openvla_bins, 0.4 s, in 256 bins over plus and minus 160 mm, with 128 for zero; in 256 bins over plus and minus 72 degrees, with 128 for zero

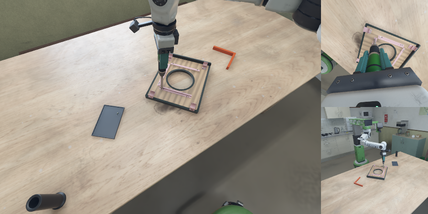R 8 -170 537, -2 52 86, -18 -84 51, 31. Base. Head -31 59. Camera 559, 0 -51 -86

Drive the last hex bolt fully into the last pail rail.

128 128 128 128 128 128 0 128 128 128 128 128
